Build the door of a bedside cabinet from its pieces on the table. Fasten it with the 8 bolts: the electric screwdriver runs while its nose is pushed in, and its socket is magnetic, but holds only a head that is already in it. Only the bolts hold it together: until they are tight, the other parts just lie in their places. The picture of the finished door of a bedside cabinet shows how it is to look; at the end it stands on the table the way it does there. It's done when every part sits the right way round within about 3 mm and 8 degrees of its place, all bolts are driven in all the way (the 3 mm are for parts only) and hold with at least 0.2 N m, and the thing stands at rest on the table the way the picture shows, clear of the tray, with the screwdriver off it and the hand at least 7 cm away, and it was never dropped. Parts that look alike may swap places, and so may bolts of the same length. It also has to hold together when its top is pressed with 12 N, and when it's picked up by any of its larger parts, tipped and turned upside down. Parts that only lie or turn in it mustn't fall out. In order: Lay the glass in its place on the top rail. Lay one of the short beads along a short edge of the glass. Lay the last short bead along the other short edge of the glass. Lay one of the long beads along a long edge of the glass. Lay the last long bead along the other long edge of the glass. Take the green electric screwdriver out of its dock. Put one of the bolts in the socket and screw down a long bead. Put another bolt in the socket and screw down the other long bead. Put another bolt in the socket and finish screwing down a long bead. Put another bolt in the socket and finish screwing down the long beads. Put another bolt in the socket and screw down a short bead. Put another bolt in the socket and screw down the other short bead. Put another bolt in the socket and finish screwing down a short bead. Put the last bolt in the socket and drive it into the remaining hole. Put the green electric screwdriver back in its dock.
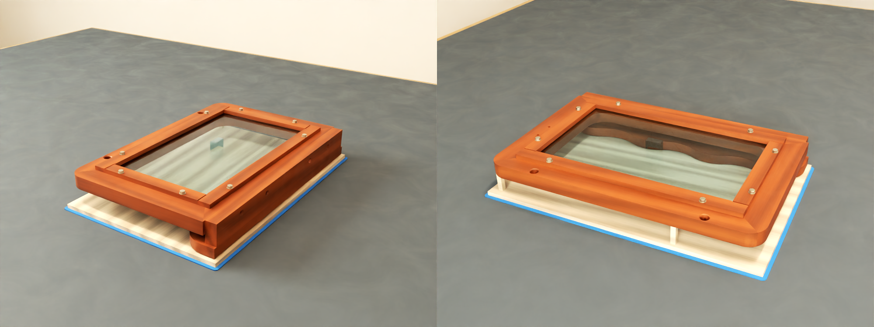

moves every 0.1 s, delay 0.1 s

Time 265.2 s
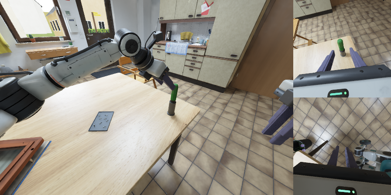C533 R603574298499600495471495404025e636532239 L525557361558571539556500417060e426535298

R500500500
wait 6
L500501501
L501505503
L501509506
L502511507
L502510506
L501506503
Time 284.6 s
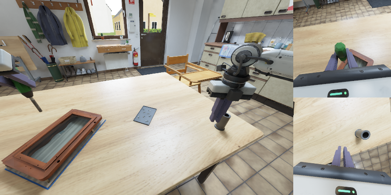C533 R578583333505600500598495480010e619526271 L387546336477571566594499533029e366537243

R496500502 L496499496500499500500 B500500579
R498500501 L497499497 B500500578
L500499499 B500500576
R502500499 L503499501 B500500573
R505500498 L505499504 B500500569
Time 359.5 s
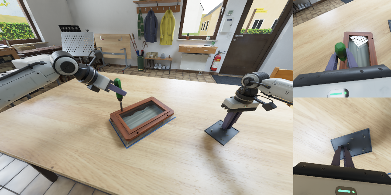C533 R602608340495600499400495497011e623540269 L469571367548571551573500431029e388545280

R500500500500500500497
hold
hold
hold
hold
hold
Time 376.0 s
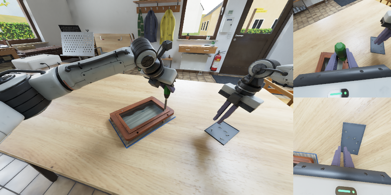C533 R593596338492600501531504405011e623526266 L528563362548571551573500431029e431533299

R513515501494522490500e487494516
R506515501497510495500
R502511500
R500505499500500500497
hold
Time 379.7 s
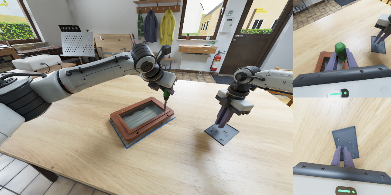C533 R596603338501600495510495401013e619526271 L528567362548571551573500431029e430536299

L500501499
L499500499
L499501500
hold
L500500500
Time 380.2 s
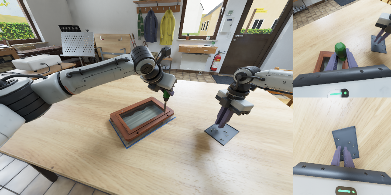C533 R596603338501600495510495401013e619526271 L527568362548571551573500431029e430536299

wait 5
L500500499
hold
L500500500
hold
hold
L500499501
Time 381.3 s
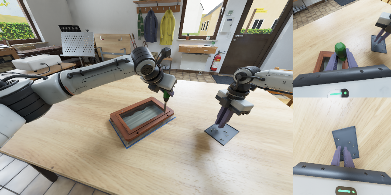C533 R596603338501600495510495401013e619526271 L528568362548571551573500431029e430536299

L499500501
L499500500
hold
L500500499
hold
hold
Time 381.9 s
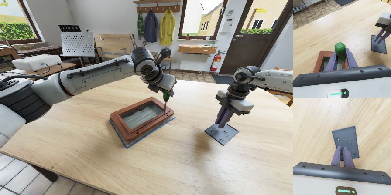C533 R596603338501600495510495401013e619526271 L528569362548571551573500431029e430537299

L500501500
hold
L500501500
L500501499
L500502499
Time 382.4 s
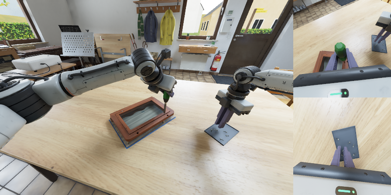C533 R596603338501600495510495401013e619526271 L528569362548571551573500431029e430537299

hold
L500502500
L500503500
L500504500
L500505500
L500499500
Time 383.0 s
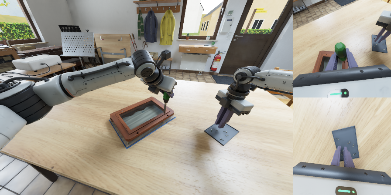C533 R596603338501600495510495401013e619526271 L528570362548571551573500431029e430538299

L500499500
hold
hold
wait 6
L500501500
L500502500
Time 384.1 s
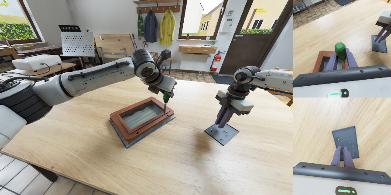C533 R596603338501600495510495401013e619526271 L528570362548571551573500431029e430537299

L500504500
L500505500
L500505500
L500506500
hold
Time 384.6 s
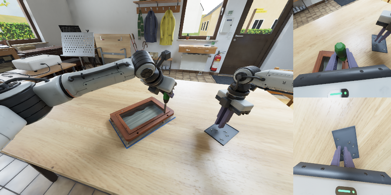C533 R596603338501600495510495401013e619526271 L528570362548571551573500431029e430538299

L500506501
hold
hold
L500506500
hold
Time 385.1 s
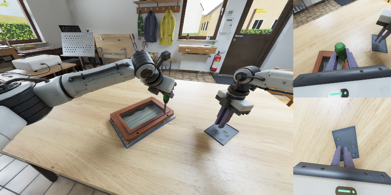C533 R596603338501600495510495401013e619526271 L528571362548571551573500431029e430538299

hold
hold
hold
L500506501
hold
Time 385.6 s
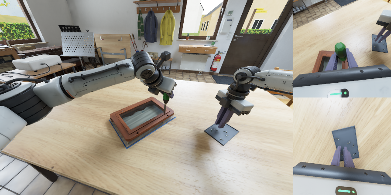C533 R596603338501600495510495401013e619526271 L528571362548571551573500431029e430538299

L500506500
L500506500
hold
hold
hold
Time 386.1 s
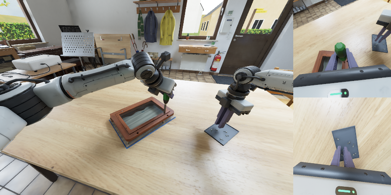C533 R596603338501600495510495401013e619526271 L528571362548571552573500431029e430538299

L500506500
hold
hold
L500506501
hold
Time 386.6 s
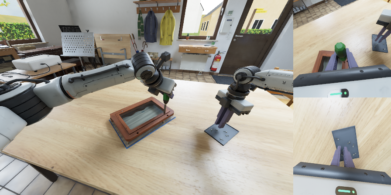C533 R596603338501600495510495401013e619526271 L528571362548571551573500431029e430539299

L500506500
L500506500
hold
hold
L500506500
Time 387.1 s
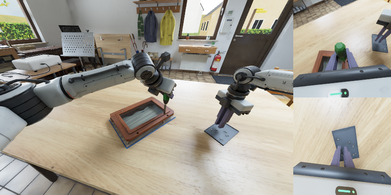C533 R596603338501600495510495401013e619526271 L528571362548571551573500431029e430539299

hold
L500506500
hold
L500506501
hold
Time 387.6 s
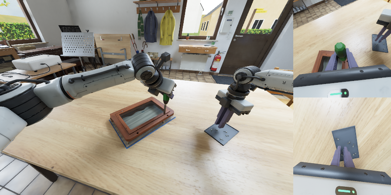C533 R596603338501600495510495401013e619526271 L528572362548571551573500431029e430539299

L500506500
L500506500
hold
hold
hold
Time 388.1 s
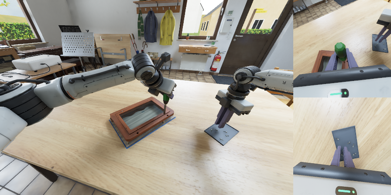C533 R596603338501600495510495401013e619526271 L528572362548571552573500431029e430539299

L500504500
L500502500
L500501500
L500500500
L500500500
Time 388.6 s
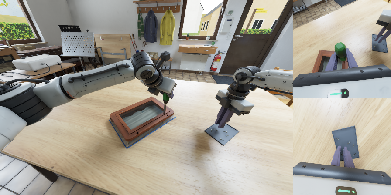C533 R596603338501600495510495401013e619526271 L528571362548571551573500431029e430538299

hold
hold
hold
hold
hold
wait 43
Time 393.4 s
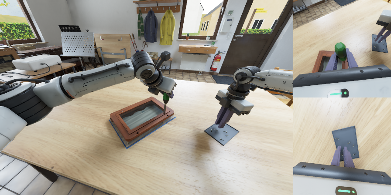C533 R596603338501600495510495401013e619526271 L528571362548571551573500431029e430538299

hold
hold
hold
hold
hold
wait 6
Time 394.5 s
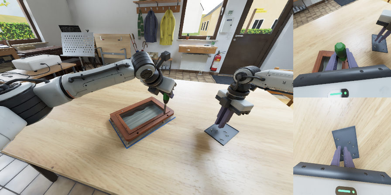C533 R596603338501600495510495401013e619526271 L528571362548571551573500431029e430538299

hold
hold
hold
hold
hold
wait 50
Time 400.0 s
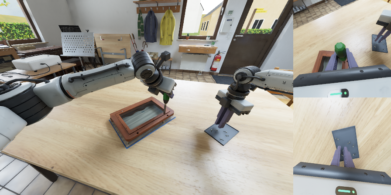C533 R596603338501600495510495401013e619526271 L528571362548571551573500431029e430538299

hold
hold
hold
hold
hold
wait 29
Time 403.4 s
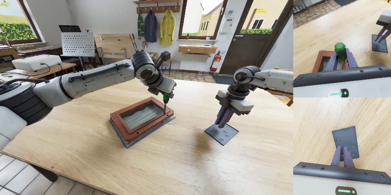C533 R596603338501600495510495401013e619526271 L528571362548571551573500431029e430538299

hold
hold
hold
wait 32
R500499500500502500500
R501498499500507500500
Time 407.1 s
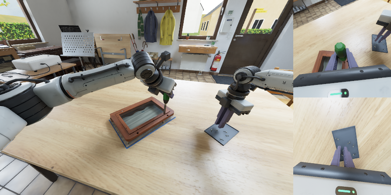C533 R596602338501600495509495401013e619526271 L528571362548571551573500431029e430538299

R503496497500515500497
R506493495500526500507
R507493494500535500500
R507495494500537500500
R506500494500532500500
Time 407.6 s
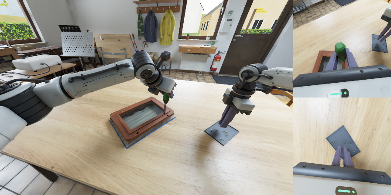C533 R597599334498600496458496409010e622525268 L528571362548571551573500431029e430538299

R503507497499519500500
R501511499499508500500
hold
R500502500
hold
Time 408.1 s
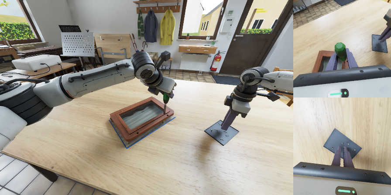C533 R597603333498600495442495418010e622526267 L528571362548571551573500431029e430538299

hold
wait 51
R501502499
R502504499
R502505499
R502505499
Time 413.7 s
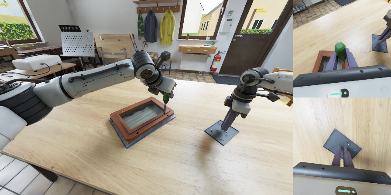C533 R598604333498600495443495418010e622526267 L528571362548571551573500431029e430538299

R501505499
R500505500
R500506500
R500506500
R500505500e499498500
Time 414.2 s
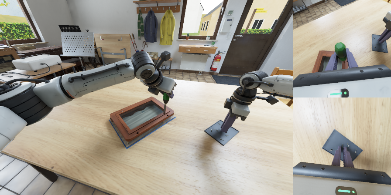C533 R598607333498600495443495418010e623528267 L528571362548571551573500431029e430538299

R500504500
R500503500
R500503500
R500503500
R500503500
